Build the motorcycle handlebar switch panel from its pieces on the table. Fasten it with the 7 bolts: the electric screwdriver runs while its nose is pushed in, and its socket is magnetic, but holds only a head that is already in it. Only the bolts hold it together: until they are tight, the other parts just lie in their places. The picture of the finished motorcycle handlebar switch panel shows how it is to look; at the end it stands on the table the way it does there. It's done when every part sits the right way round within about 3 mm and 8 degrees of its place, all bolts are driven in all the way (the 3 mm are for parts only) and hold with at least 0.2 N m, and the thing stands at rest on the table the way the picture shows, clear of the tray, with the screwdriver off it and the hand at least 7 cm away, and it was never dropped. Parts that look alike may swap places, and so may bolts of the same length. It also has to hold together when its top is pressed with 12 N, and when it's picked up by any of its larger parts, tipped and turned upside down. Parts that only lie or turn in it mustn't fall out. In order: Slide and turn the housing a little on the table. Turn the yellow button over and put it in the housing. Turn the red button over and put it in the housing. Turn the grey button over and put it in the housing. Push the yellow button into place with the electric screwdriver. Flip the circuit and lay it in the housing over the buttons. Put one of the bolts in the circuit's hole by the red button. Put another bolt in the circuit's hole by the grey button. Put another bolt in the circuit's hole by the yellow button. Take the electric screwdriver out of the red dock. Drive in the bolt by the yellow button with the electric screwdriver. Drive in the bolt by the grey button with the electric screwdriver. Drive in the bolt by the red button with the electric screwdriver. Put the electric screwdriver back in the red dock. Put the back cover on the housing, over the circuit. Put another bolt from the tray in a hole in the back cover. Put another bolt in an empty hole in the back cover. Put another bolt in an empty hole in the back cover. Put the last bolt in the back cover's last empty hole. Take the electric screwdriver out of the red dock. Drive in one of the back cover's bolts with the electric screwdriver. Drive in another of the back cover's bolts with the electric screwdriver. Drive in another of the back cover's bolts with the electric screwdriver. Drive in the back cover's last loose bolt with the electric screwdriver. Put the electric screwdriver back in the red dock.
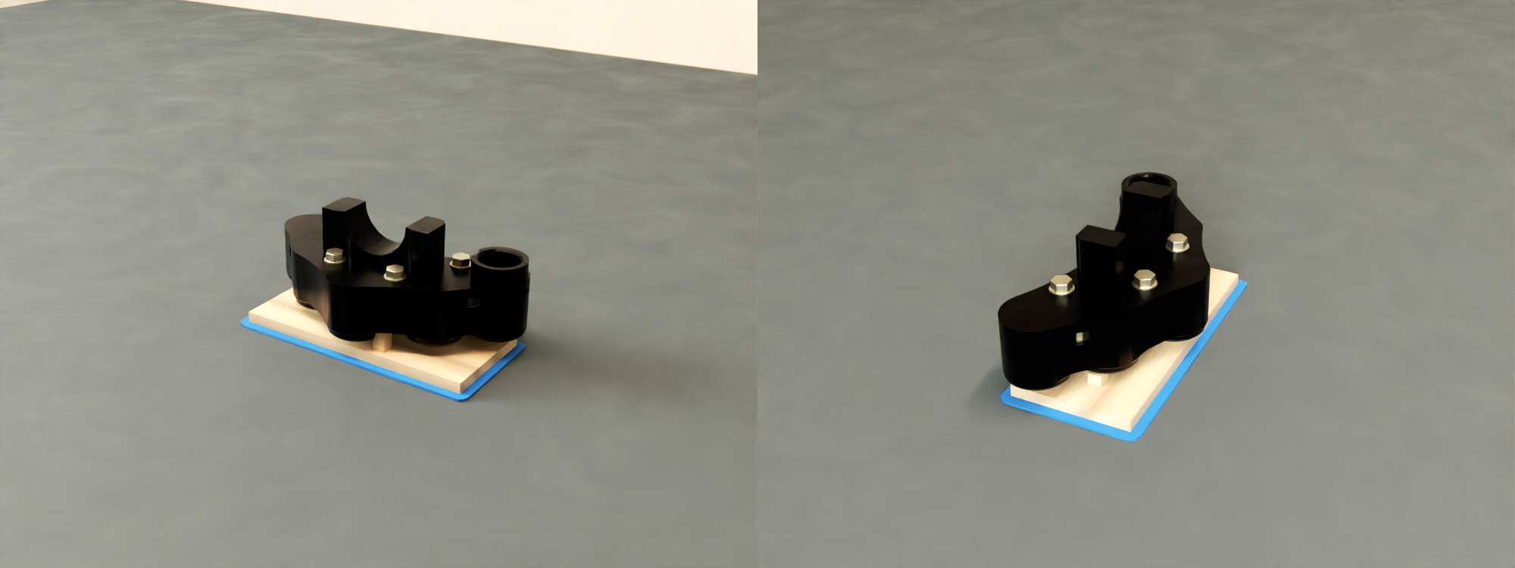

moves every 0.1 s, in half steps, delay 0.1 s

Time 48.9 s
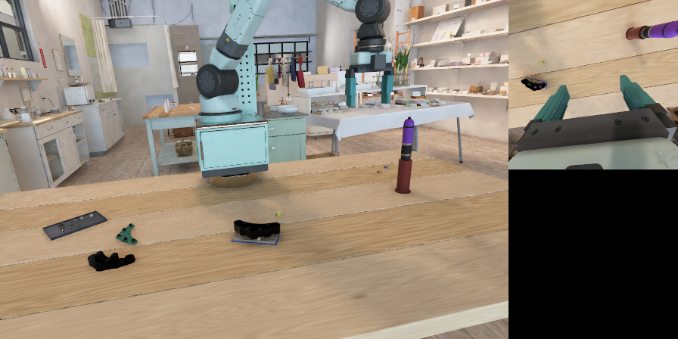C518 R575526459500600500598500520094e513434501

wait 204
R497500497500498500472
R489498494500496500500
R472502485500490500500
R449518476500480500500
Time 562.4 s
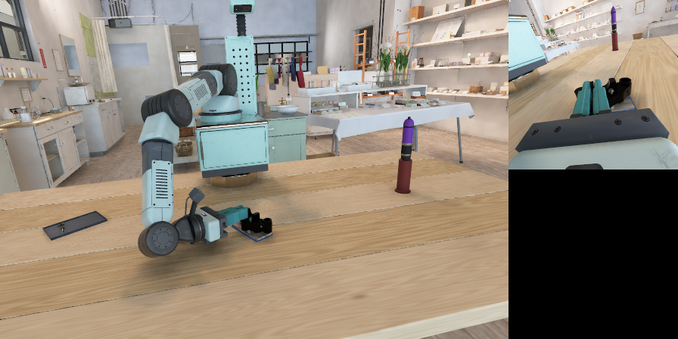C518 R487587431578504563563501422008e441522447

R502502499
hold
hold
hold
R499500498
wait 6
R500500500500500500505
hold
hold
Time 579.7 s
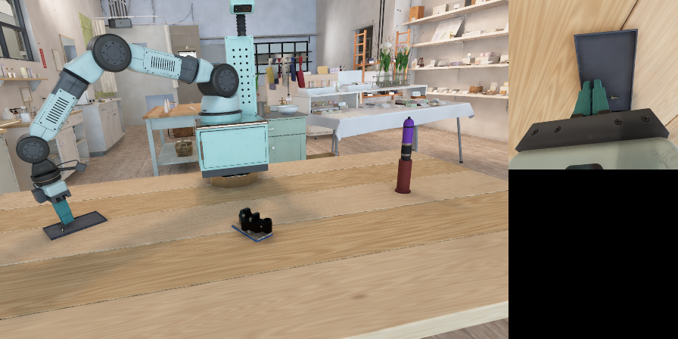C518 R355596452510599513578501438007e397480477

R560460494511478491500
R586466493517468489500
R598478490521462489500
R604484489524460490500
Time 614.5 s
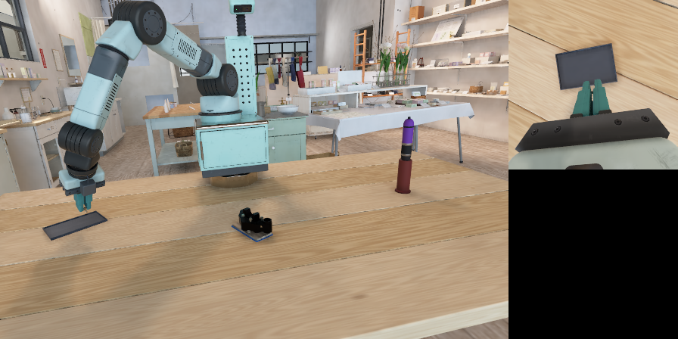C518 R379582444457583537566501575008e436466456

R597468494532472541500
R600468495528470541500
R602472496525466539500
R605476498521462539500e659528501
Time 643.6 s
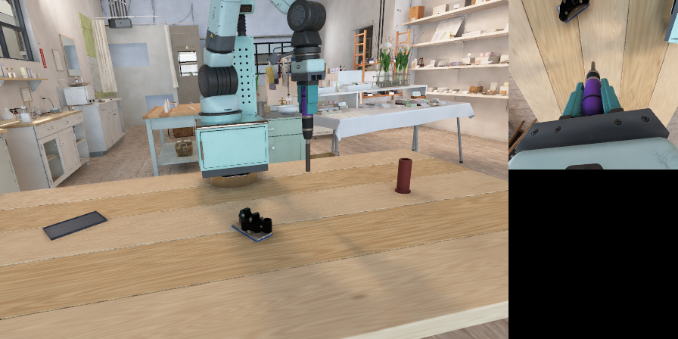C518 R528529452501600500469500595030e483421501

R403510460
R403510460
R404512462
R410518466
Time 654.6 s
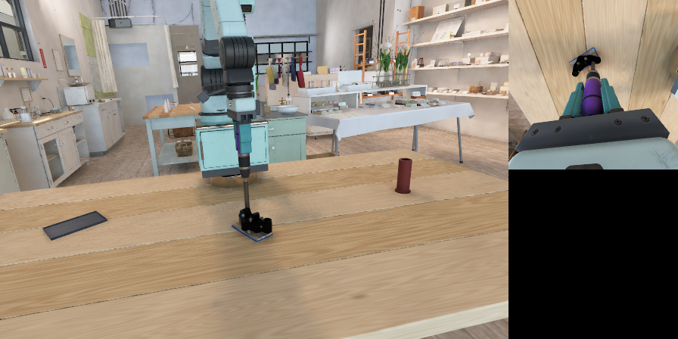C518 R489548438500600500469500595030e473427487

R502502499
R500504500
R500506500
R498506501
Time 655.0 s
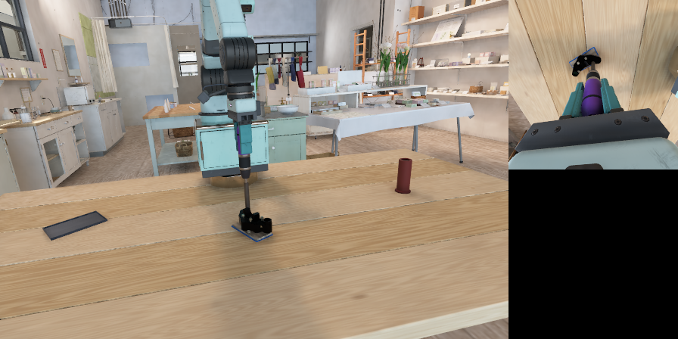C518 R489549437500600500469500595030e473427487

R498506501
hold
R500508500
hold
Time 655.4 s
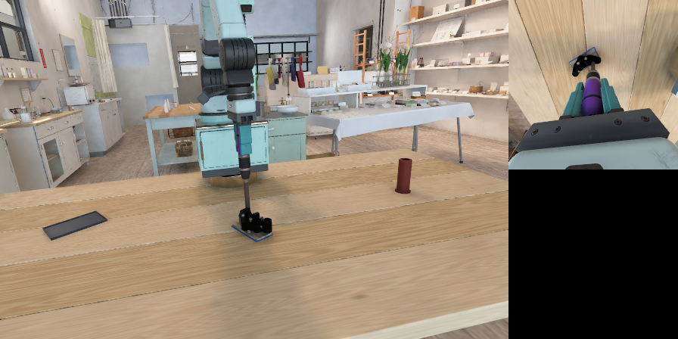C518 R489549437501600500469500595030e473427486

R499508503
hold
R500506500
hold
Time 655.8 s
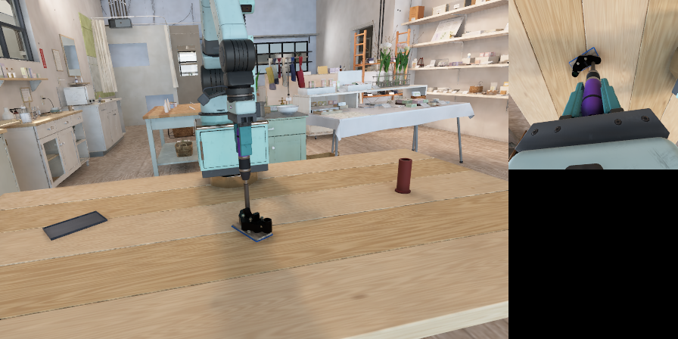C518 R489550438500600500469500595030e473427486

R500508500
hold
hold
R500506500
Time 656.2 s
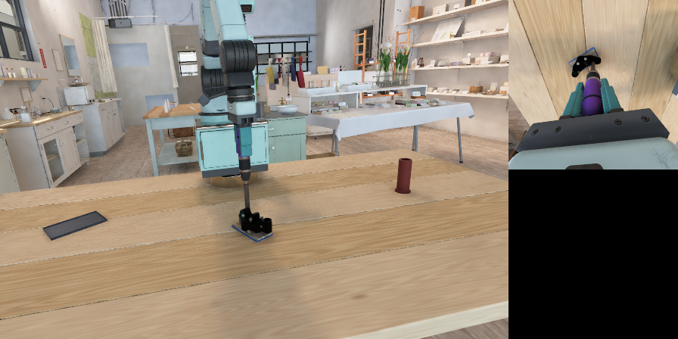C518 R489550437500600500469500595030e473427486

hold
hold
hold
hold
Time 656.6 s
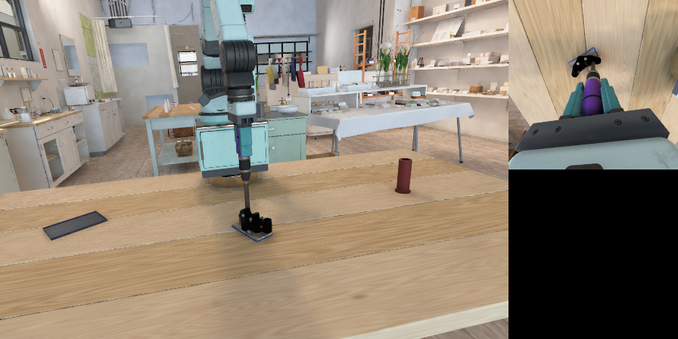C518 R489550437500600500469500595030e473427485

hold
hold
hold
hold
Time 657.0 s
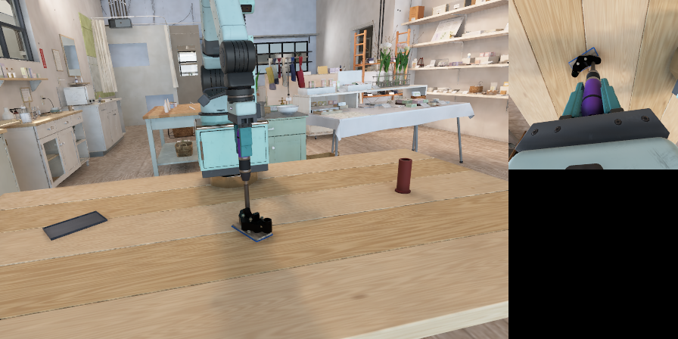C518 R489550437500600500469500595030e473427485

hold
hold
hold
hold
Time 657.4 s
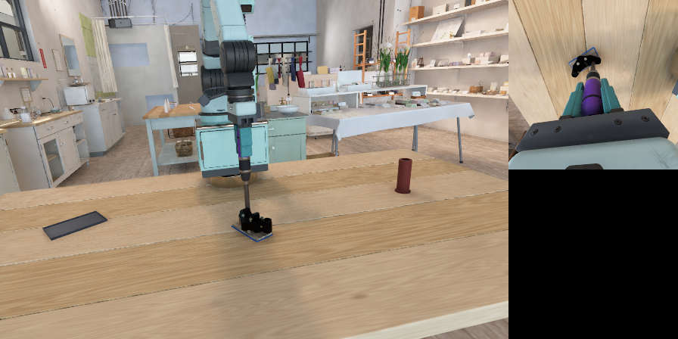C518 R489550437500600500469500595030e473428485

hold
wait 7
R500506500
R500508500
R500508500
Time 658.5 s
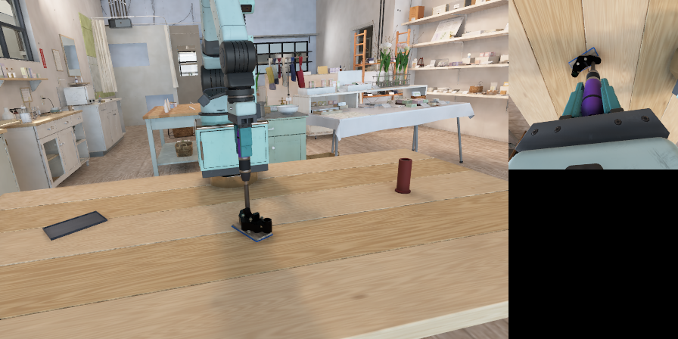C518 R489551437500600500469500595030e473428485

hold
R500506500
hold
R500508500
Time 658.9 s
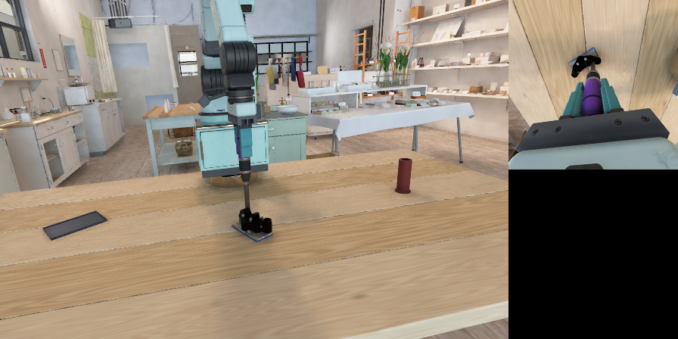C518 R489551437500600500469500595030e473428485

hold
R500508500
hold
R500508500
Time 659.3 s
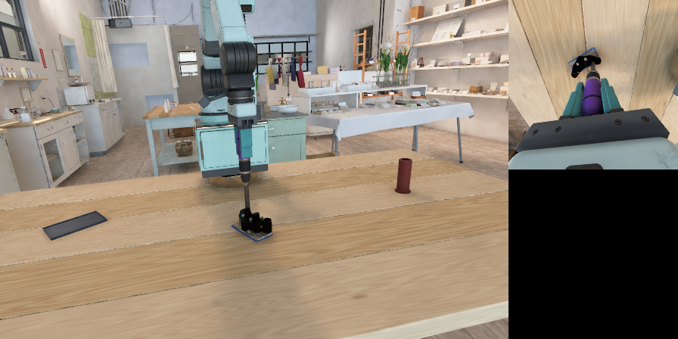C518 R489551437500600500469500595030e473428485

hold
hold
R498508501
hold
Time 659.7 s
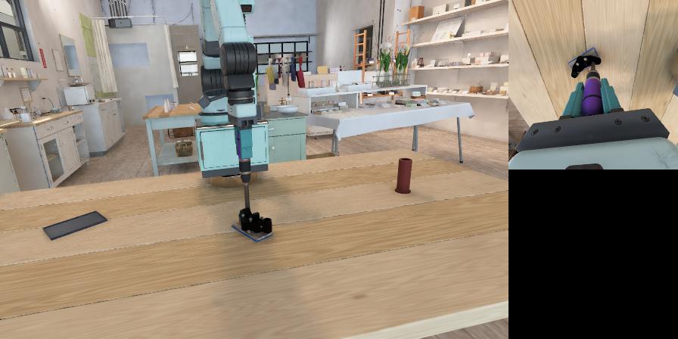C518 R489552437500600500468500595030e473428485

R500506500
hold
hold
hold
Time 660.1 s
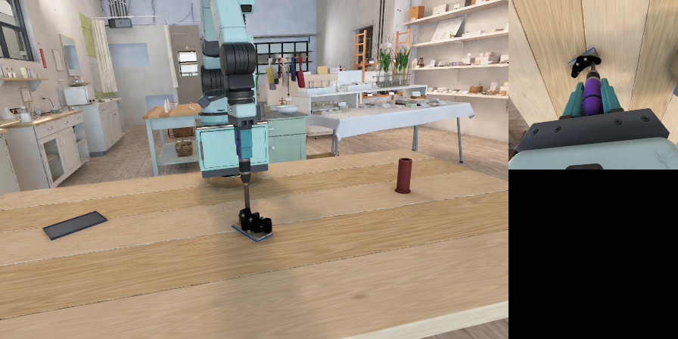C518 R489551437500600500469500595030e473428485

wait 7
R500502500498496501500
R500498500498492501500
R500498500
R498498501
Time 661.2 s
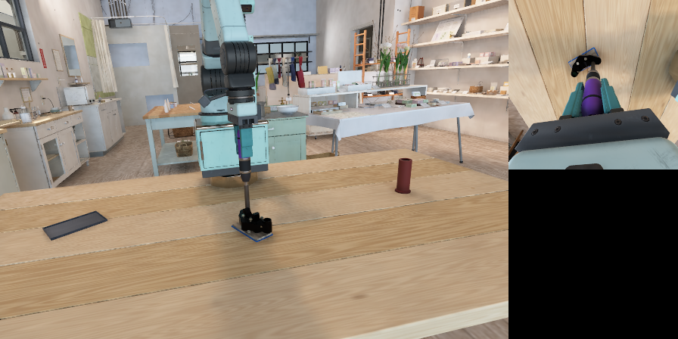C518 R490551438500600500466500594030e473428485

R500496500
R500494500500498500500
R500490500
R500488500
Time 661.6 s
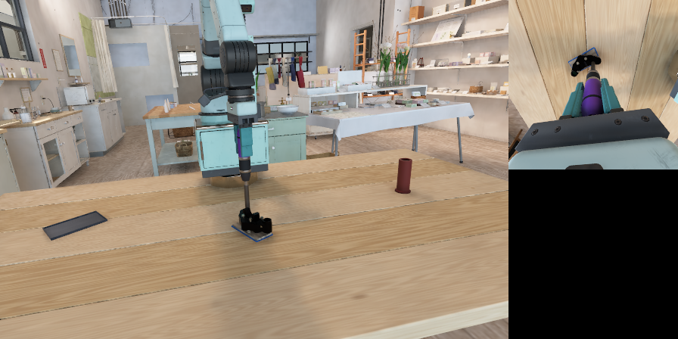C518 R489550438500600500465500594030e473427486

R500490500
hold
hold
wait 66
R500492500
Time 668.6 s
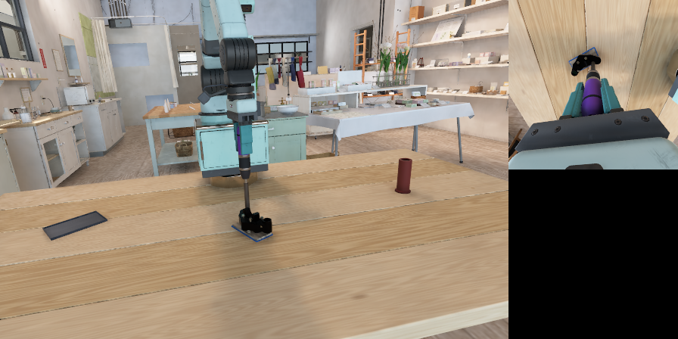C518 R489549438500600500465500594030e473427486

R500480500
R498472494500502500500
R494472485
R490480476500504500500
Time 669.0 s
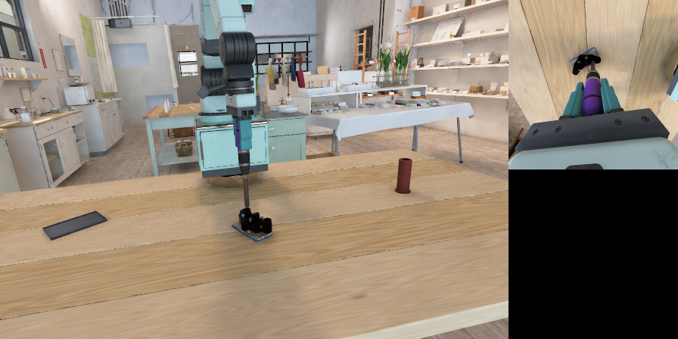C518 R489545436500600500465500594030e472425489

R488490470500506500500
R489500472
R492508480500502500500
R495512487500502500500
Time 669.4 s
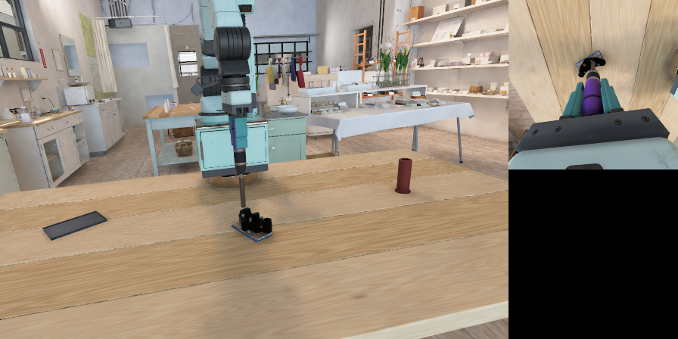C518 R487544431500600500468500595030e471427486

R497514493
R499512498
R500510500
R500506500
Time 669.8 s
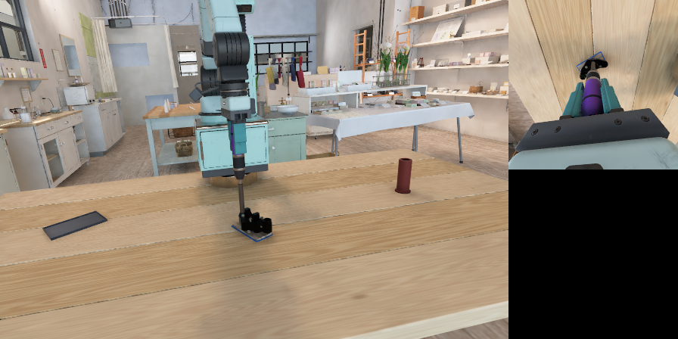C518 R486547430500600500469500595030e471428484

hold
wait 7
R501502502
R502504504
R502504504
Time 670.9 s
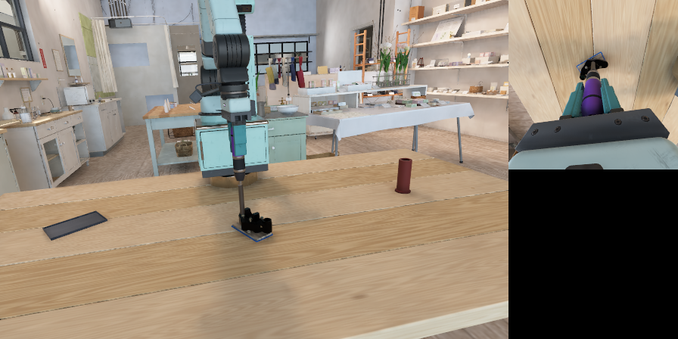C518 R486548430500600500469500595030e471429483

R501504502
hold
R500502500
R500504500
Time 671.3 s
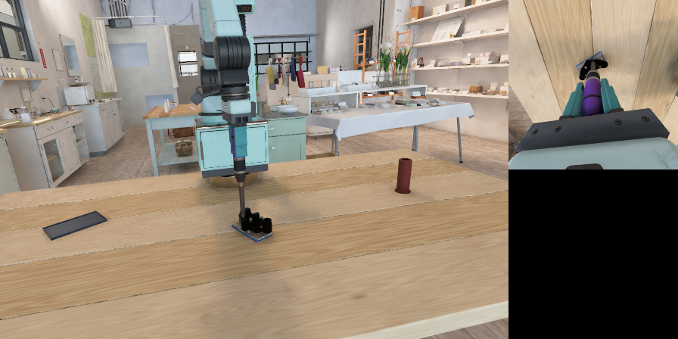C518 R487549431500600500469500595030e471429483

R500506500
R500506500
R500506500
R500506500
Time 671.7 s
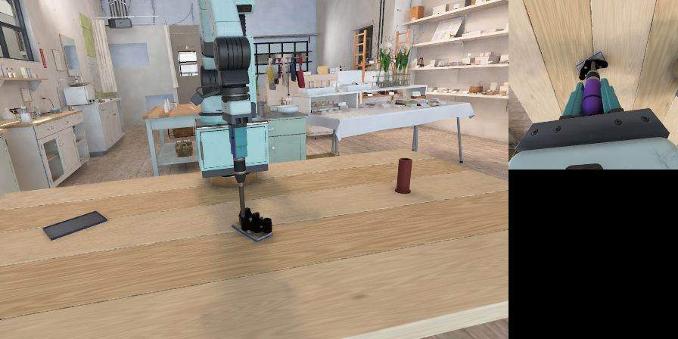C518 R487549431500600500469500595030e471429483

R501508502
hold
R501504502
R502506499
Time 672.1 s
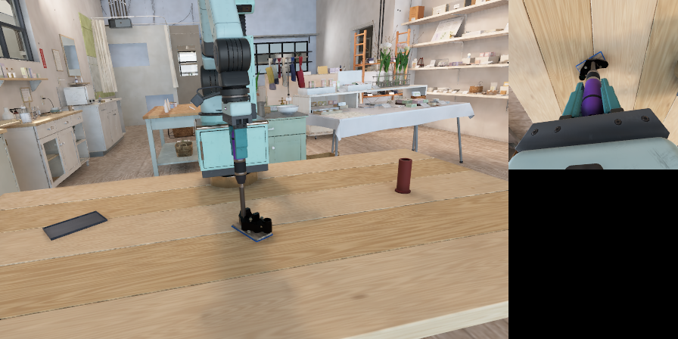C518 R487550431500600500469500595030e471429482

hold
R503506501
R501508502
hold
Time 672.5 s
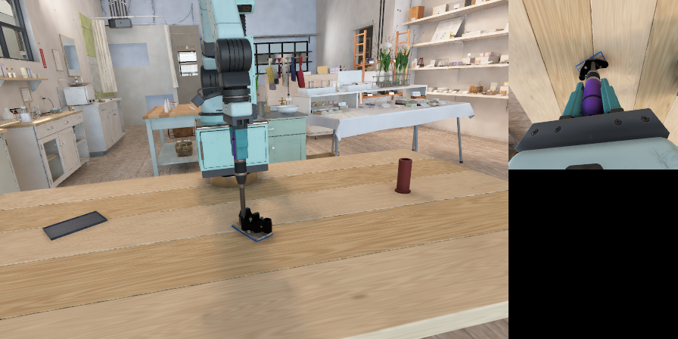C518 R487550431500600500469500595030e472430482

R500508500
hold
hold
hold
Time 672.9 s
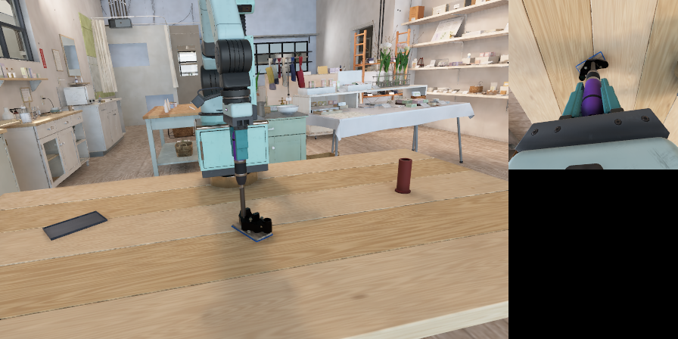C518 R487550430500600500469500595030e472430482

hold
R500508500
hold
hold
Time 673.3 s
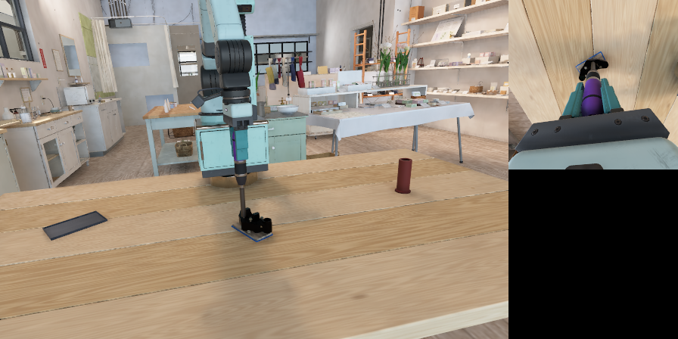C518 R487551430500600500469500595030e472430481

hold
hold
R500508500
hold
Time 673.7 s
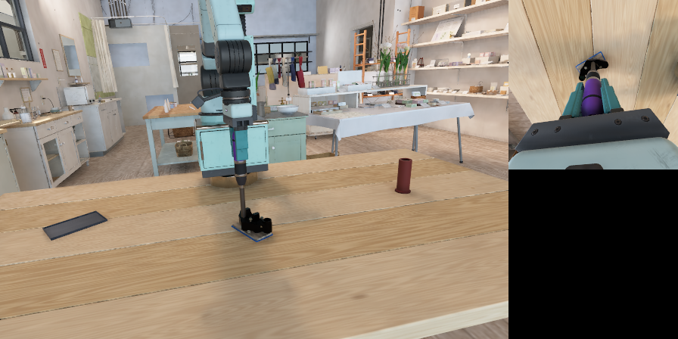C518 R487551430500600500469500595030e472430481

hold
hold
hold
R500508500
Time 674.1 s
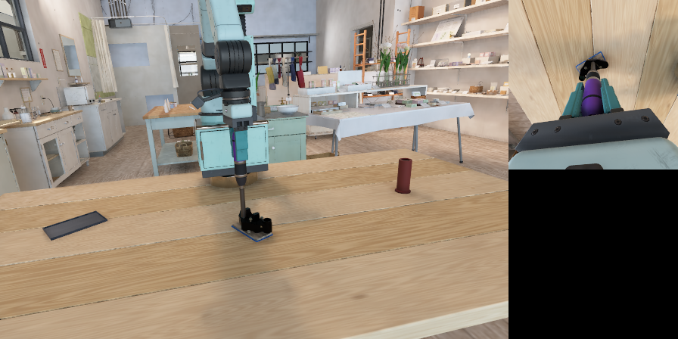C518 R487551430500600500469500595030e472430481

hold
hold
hold
R501506502
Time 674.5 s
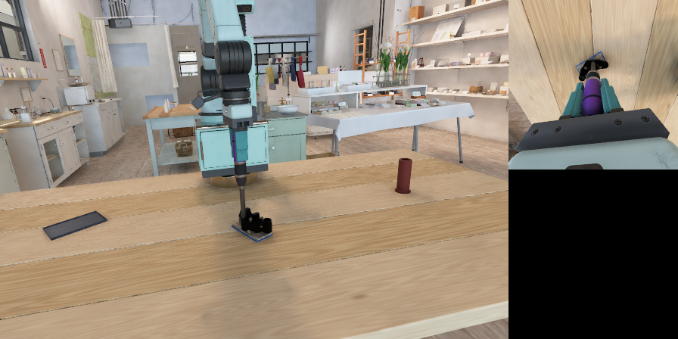C518 R487551430500600500469500595030e472430481

hold
hold
R500506500
hold
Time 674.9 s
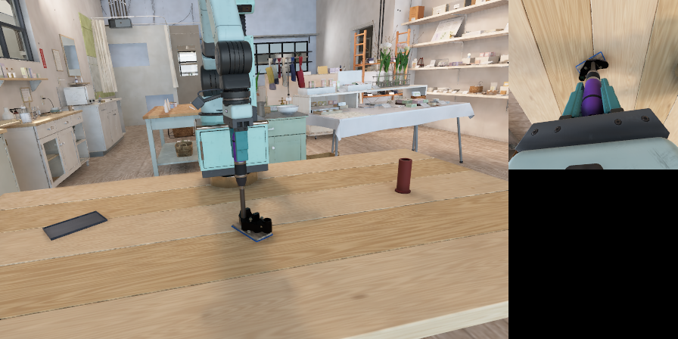C518 R487551430500600500469500595030e472430481

hold
hold
hold
hold
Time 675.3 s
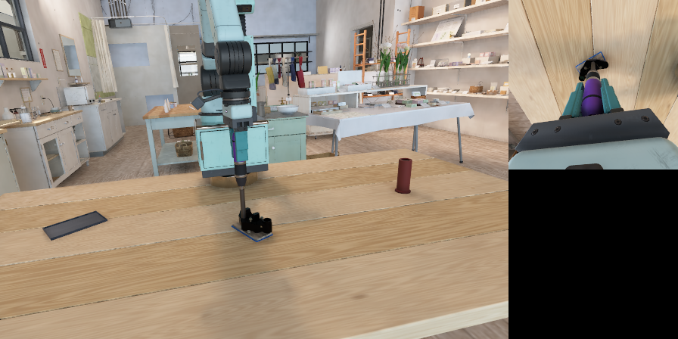C518 R487551430500600500469500595030e472430481

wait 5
R500500500500494500500
R500498500500492500500
R498496501
R498496501
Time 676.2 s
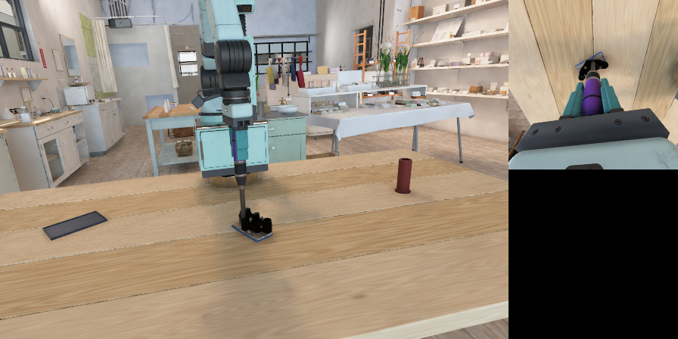C518 R487551430500600500466500594030e471430481

R500494500
R500490500
R500488500500498500500
R500488500
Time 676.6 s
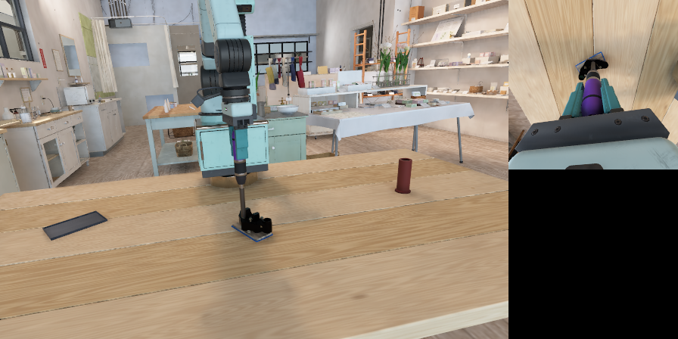C518 R487549431500600500465500594030e471429482

hold
hold
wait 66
R499492498
R497482499
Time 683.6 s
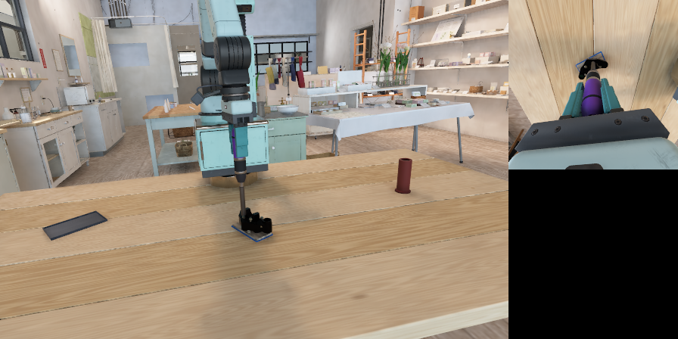C518 R487549431500600500465500594030e471429483

R502474495500502500500
R510470487
R516476480500504500500
R518488475
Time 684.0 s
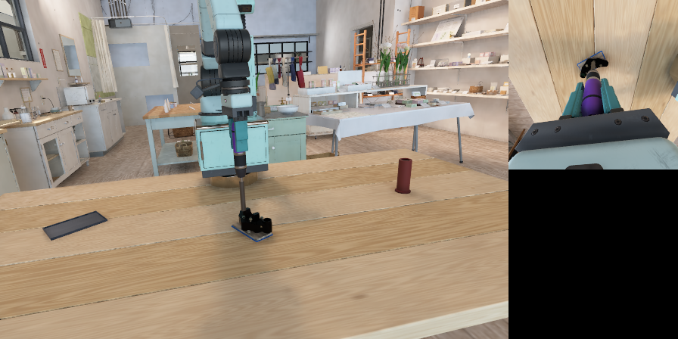C518 R488544429500600500466500594030e471428484

R516500476500504500500
R512508482498504501500
R507512491
R503514497
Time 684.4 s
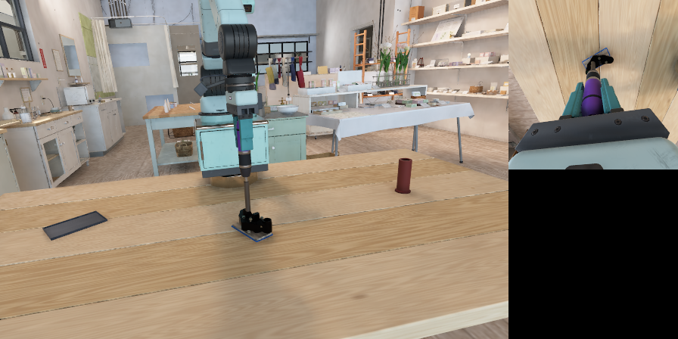C518 R491544424500600500468500595030e473430482

R500514500
R500512500
hold
hold
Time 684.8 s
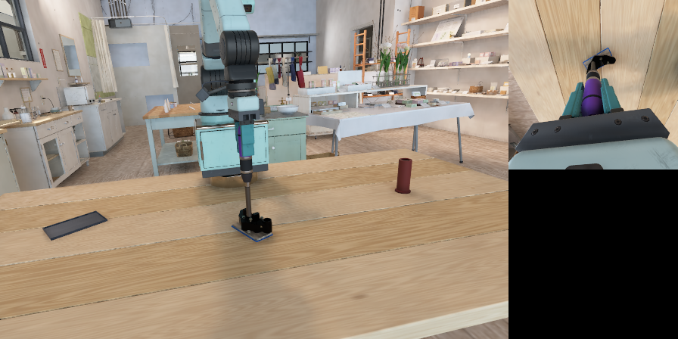C518 R491547424500600500469500595030e473431480

hold
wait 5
R503500501
R505502502
R505504502
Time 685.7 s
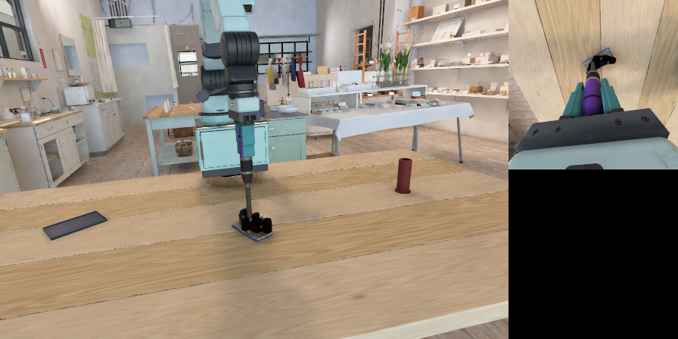C518 R491547424500600499469500595030e473431480

R503504501
hold
R500504500
R500504500
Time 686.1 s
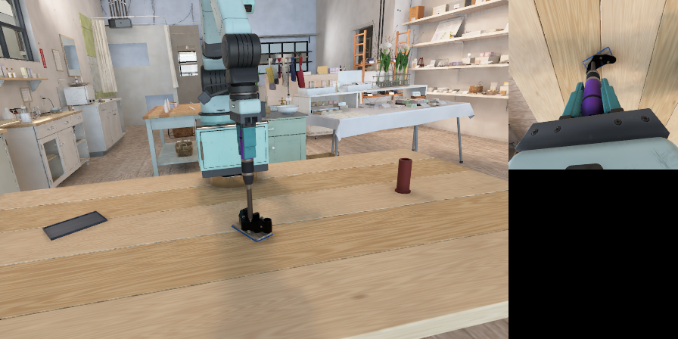C518 R492548425500600499468501595030e474432479

R500504500
R502504499
R500506500499500498500
R500506500
hold
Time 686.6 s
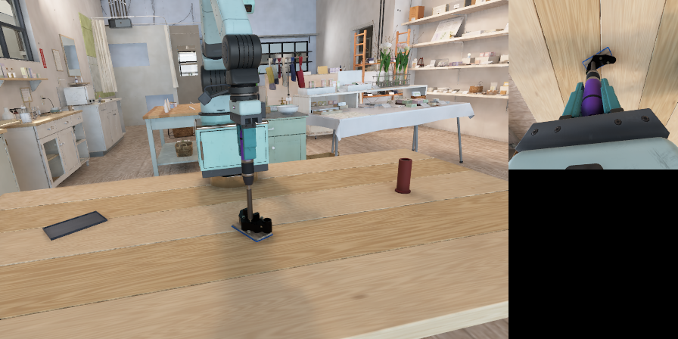C518 R492549425500600500469500595030e474432479

R503506501
R502508499
R502508499
R502508499
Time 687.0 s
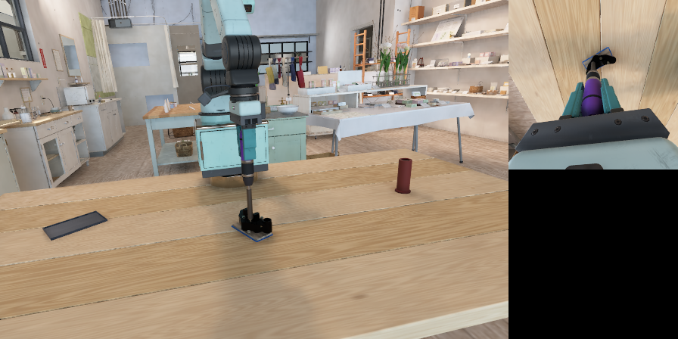C518 R492549425500600500468500595030e474432479

R501508502
R502510506
hold
R503512503
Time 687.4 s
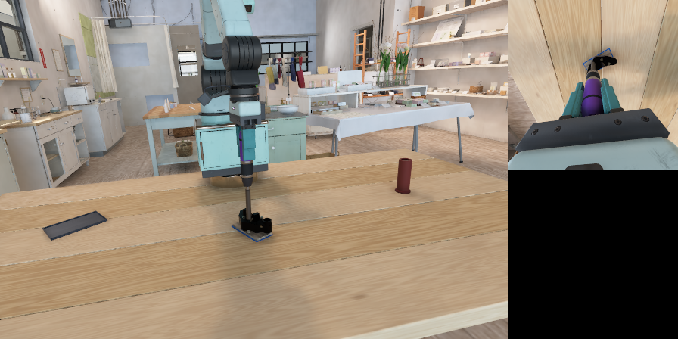C518 R492550425499600499468500595030e474432479

hold
hold
R500508500
hold
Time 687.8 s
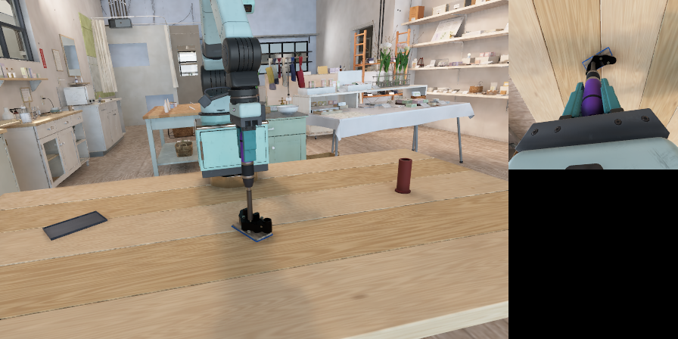C518 R492550425500600500468500595030e474432478

hold
R501508502
hold
hold
